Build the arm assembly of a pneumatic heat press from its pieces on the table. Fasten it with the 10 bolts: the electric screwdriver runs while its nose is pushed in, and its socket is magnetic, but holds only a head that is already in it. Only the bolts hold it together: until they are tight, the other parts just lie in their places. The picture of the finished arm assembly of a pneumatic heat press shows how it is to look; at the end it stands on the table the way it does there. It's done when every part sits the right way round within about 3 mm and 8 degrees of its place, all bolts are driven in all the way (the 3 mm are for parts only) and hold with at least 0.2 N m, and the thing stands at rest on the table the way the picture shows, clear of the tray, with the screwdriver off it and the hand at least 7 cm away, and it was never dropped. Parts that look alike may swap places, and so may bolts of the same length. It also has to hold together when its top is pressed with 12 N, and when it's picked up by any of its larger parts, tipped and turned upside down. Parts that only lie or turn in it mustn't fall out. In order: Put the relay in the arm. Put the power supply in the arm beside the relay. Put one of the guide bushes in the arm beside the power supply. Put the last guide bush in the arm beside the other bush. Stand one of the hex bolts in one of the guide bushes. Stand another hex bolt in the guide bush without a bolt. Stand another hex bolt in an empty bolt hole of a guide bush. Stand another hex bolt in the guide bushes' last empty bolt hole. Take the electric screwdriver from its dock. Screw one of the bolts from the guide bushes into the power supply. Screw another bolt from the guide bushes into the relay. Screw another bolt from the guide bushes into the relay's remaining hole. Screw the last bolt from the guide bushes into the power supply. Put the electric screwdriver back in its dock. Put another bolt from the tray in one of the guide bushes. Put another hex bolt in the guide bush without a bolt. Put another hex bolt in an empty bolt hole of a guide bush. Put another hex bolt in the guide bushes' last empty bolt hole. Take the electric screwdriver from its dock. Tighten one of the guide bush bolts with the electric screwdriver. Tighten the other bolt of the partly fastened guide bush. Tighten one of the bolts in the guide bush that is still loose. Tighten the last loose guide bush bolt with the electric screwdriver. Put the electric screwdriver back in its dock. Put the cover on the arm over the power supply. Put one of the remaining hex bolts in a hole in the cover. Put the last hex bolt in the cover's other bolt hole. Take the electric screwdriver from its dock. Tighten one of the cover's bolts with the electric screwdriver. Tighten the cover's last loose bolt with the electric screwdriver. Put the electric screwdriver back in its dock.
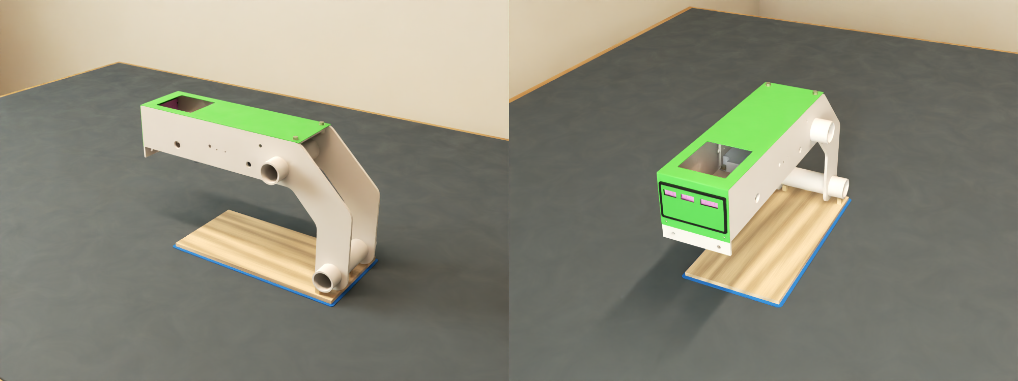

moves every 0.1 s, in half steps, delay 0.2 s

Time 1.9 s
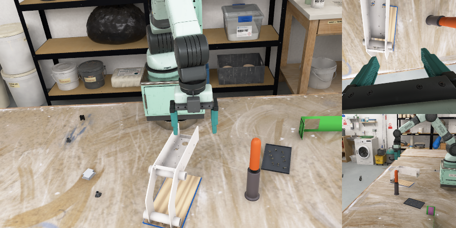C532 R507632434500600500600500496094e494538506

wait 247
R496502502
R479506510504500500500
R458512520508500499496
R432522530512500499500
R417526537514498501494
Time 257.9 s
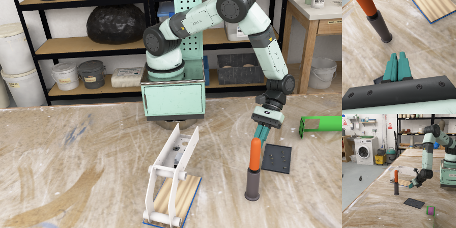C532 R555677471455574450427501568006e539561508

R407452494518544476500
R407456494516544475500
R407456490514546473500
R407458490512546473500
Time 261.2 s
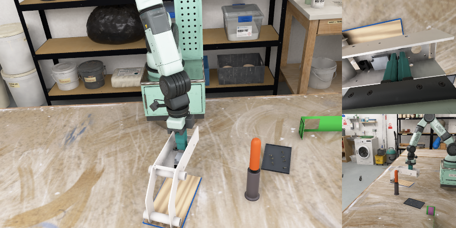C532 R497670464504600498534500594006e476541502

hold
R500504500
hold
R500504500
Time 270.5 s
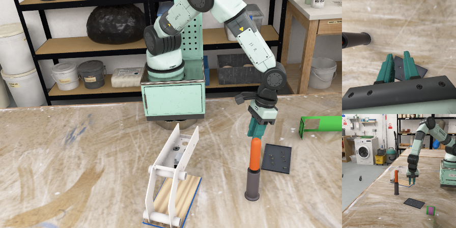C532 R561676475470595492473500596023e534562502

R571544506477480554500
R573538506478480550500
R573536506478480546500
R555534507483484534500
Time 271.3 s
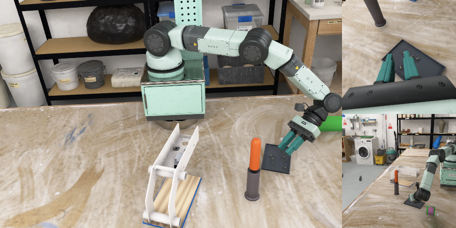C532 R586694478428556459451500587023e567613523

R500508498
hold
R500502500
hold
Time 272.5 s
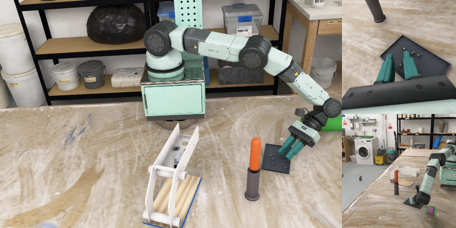C532 R587697478428556459451500587023e567616523

R500512500
R500512500
R500510500
R500508498
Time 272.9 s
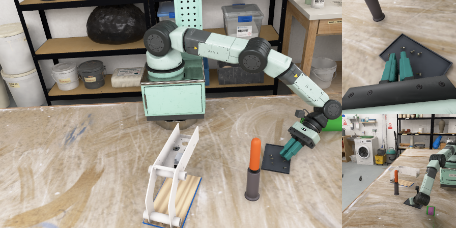C532 R587699478428556460451500587010e567619524

R500506498
R500506500
R500506500
R500506500
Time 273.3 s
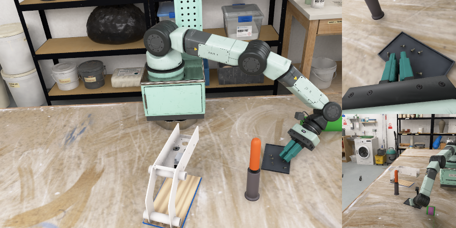C532 R587701477428556460451500587010e566621524

R500504500
R500500500
hold
hold
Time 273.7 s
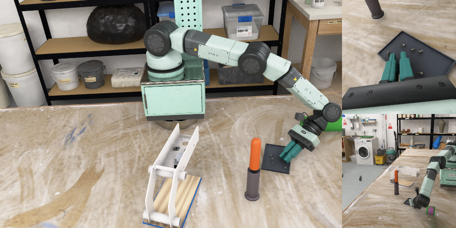C532 R587701477428556460451500587010e566622524

hold
hold
hold
R500500500500500500490
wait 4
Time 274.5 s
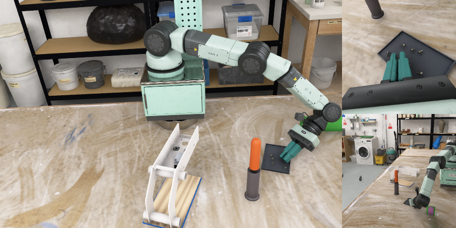C532 R587701477428556460451500587006e566621524

R500490500
R500480500
R500476500
R500478500
R500486500
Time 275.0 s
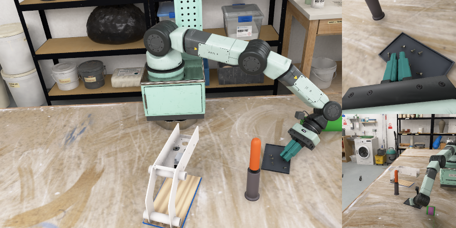C532 R587699477428556460451500587006e567618523

hold
hold
hold
hold
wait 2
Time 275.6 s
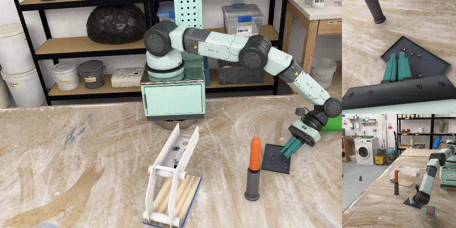C532 R587696477428556460451500587006e567616523

R500498500
R482492502502516496500
R462482503503536490500
R444476505505550484500
R436470506506558479500
R432468506504562478500
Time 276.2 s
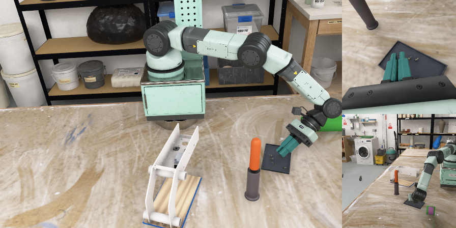C532 R580693478425562477472501596006e563608516

R434466506502562478500
R434464504500564478500
R436462504498564478500
R438462501494562480500
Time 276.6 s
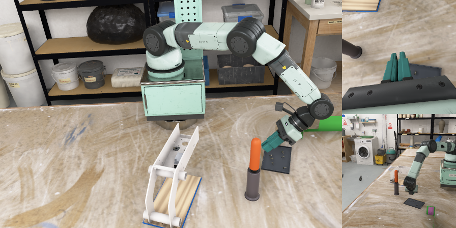C532 R565686479434574510517501599006e550589502

R436462500492564481500
R438462499490562483500
R435460496488564483500
R437462495487562485500
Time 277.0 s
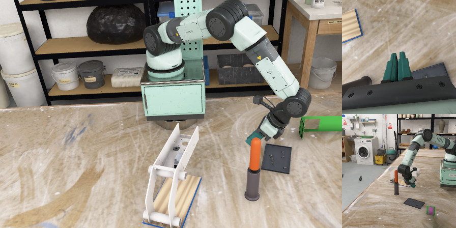C532 R552678479455584532559501581006e532571495

R435462494483562485500
R437462491481560488500
R439462489481560492500
R437462489481562494500
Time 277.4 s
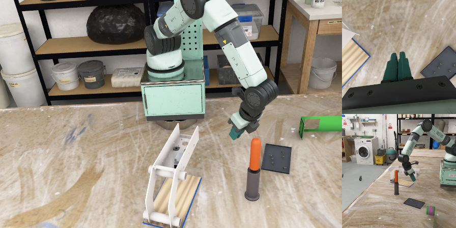C532 R538670478481591536589501546006e515554496

R439464489481560494500
R438464485480560498500
R436466485478562500500
R439468487480560504500
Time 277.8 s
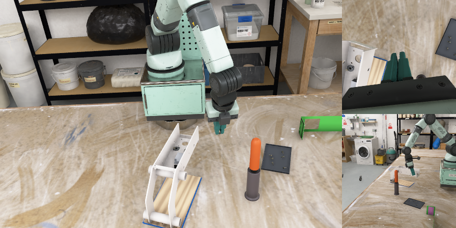C532 R525662475499597526600501501006e502541504

R439470487480560506500
R441472489481560508500
R441474489481560510500
R445480491481560512500
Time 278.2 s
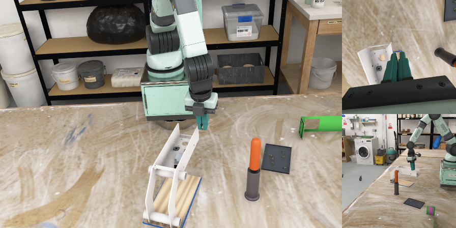C532 R512656473504599510590501457006e496533515

R449488490483560514500
R455500492485560515500
R461510493487560517500
R471534494491546515500
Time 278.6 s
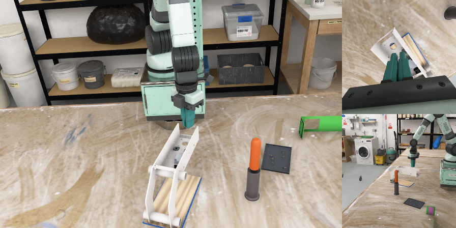C532 R501653471496600497562500422006e499529521

R482556496495526508500
R488564497498510504500
R492556499
R496540498
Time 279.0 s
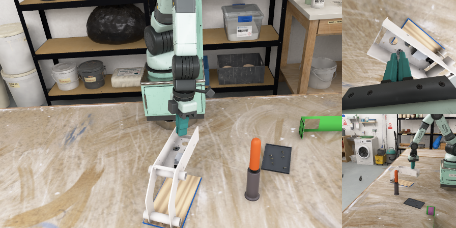C532 R496663470488599495542501409006e506535515

R498524498
R500512498
R500508498
hold
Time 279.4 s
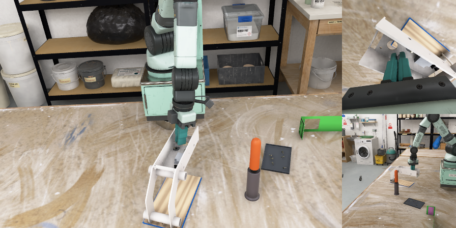C532 R495669469488599495542500409006e506538510

hold
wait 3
R500500500500502500500
hold
hold
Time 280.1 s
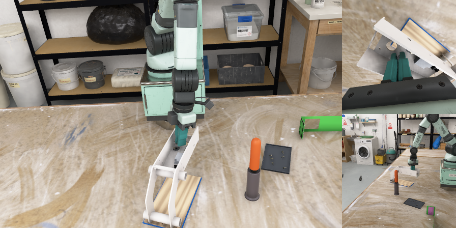C532 R495670469488599495542500409006e506539509

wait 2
R500504502
R500508502
R502508500
R502506498
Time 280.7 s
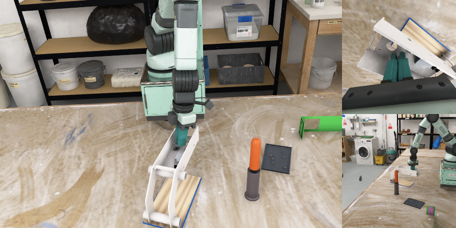C532 R495670469488599495542501409006e507539509

hold
R500504500
hold
R500504502
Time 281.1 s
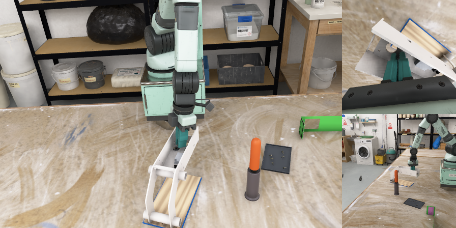C532 R496671469488599495542500409006e507540508

R500504500
R500504500
R500504500
R500504502
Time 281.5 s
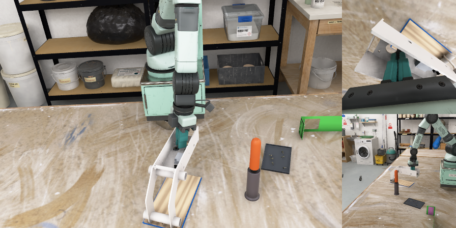C532 R496672469488599495542500409006e507540507

R500500500
hold
hold
hold
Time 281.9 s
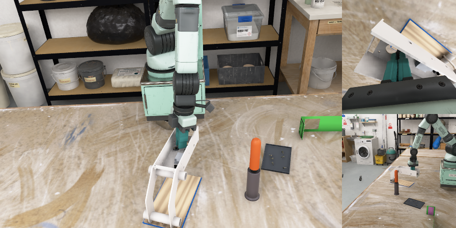C532 R496672469488599495542500409006e507540507

hold
hold
hold
R500500500500500500514
R500500500500500500506
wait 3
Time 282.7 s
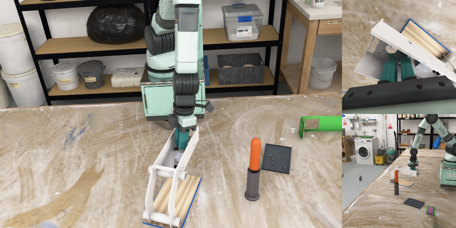C532 R496672469488599495542500409017e507540507

hold
R500496502
R500486502
R500478500500500500510
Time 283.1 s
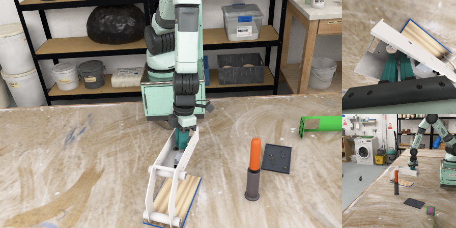C532 R496672469488599495542500409012e507540507

R500472498
R500472498
hold
R500496500
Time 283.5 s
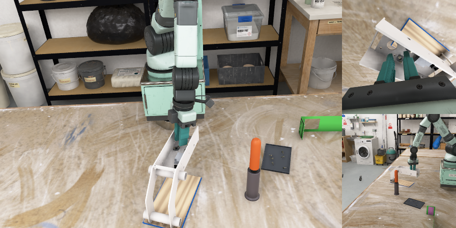C532 R496667469488599495542500409022e506537512

hold
hold
hold
hold
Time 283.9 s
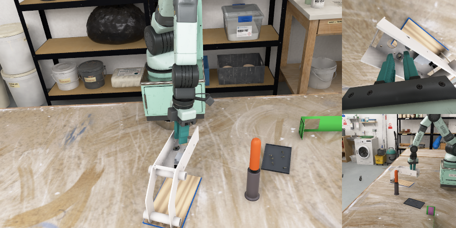C532 R496666469488599495542500409022e506537512

hold
hold
hold
hold
